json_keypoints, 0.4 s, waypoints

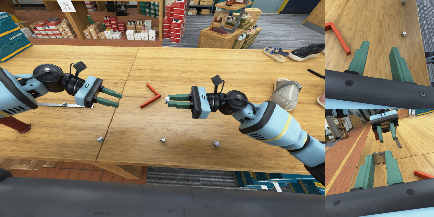R 470 -14 938, 0 100 0, 100 0 0, 19. L 493 198 904, 0 -89 -46, -100 0 0, 36. Base. Camera 210 4 1235, 60 3 -80, 5 -100 0
{"right": {"points": [469.4, -133.6, 938.4, 450.3, -13.6, 938.4, 489.5, -13.7, 938.5]}, "left": {"points": [492.6, 304.6, 959.8, 464.6, 198.1, 904.5, 520.7, 198.2, 904.3]}, "base": [0.0, 0.0, 0.000]}

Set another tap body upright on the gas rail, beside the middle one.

{"right": {"points": [469.1, -133.9, 937.0, 459.4, -13.8, 937.0, 479.8, -13.9, 937.0]}, "left": {"points": [465.7, 160.5, 935.6, 438.5, 40.5, 933.3, 492.7, 40.5, 933.2]}, "base": [0.0, 0.2, 0.000]}
